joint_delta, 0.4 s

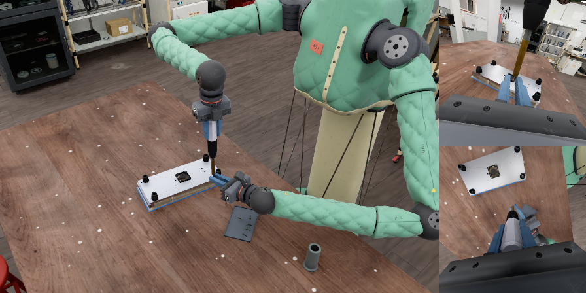R joints 82 30 -80 112 -95 98 2, 682 1 339, 0 1 -100, -98 19 0, 29. L joints 29 42 -53 109 -61 29 -72, 682 12 152, 20 -97 -13, -98 -21 0, 12. Torso joints 755. Base. Camera 1261 790 1061, -48 -62 -62, -79 61 0

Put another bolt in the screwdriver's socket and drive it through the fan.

R503499500498505506499490 L498506503503503503501500 B500500500
